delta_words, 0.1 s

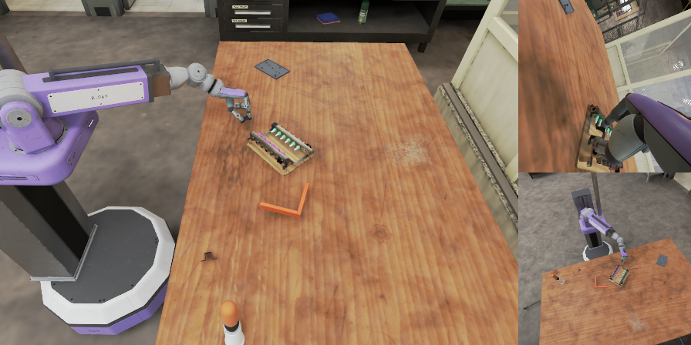R -55 810 988, 34 84 -42, 90 -17 40, 0, tips 16 34 122, 16 64 122, 7 33 70, -8 28 64, -17 31 57. Base. Camera 1655, 0 75 66, 100 0 0

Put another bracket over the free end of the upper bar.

R right 10 up 5 near 20 tipnear 8 ccw 6 tipright 1t502512496i502488498m500500500r500500499l500500501 B500500500
